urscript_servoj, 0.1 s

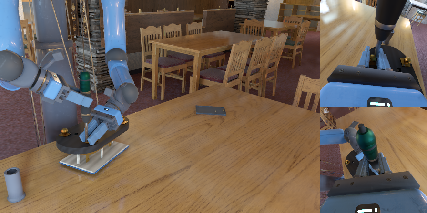R joints 11 14 100 62 -106 112, 525 -109 261, 9 84 -53, 99 -14 -6, 30. L joints -21 6 82 60 -50 109, 525 -108 131, 35 -85 -40, -92 -39 1, 24. Torso joints 724. Base. Camera 1291 -403 573, -74 55 -38, 58 81 3
servoj([0.1900, 0.2523, 1.7369, 1.0785, -1.8560, 1.9568]) # right
rq_move(175) # right
servoj([-0.3603, 0.1009, 1.4301, 1.0475, -0.8716, 1.8945]) # left
rq_move(190) # left
set_torso([0.724])
set_base([0.000, 0.000, 0.0000])

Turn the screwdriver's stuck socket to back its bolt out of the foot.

servoj([0.2011, 0.2527, 1.7468, 1.1015, -1.8684, 1.9772]) # right
rq_move(255) # right
servoj([-0.3683, 0.0904, 1.4339, 1.0256, -0.8530, 1.9098]) # left
rq_move(255) # left
set_base([0.000, 0.000, -0.0003])
